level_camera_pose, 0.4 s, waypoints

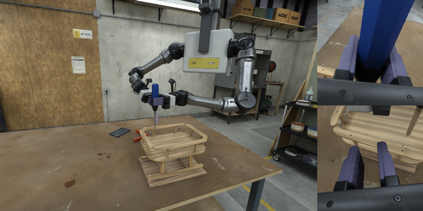R -15 209 853, 63 50 -59, -68 0 -73, 22. L -21 168 733, -87 1 -49, -49 0 87, 32. Base. Camera 519, 1 25 97, 100 -3 0
R496552463563550441432500427022 L495542433413501451451500587032 B500500500

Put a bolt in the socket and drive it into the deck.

R496552463563550441432499427022 L495553433413501451451500587020
